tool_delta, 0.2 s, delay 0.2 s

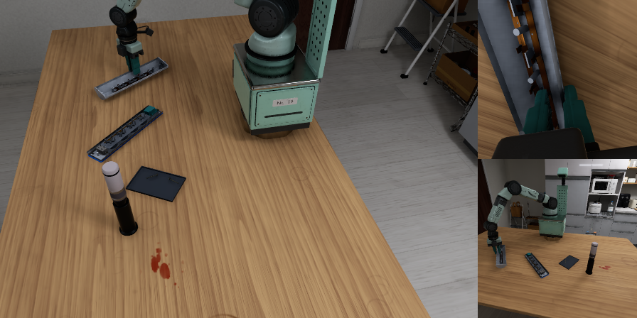R -395 820 1338, 0 100 0, -75 0 67, 17. Camera 859, 1 70 72, 100 -2 0

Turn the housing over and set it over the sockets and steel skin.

R501508509
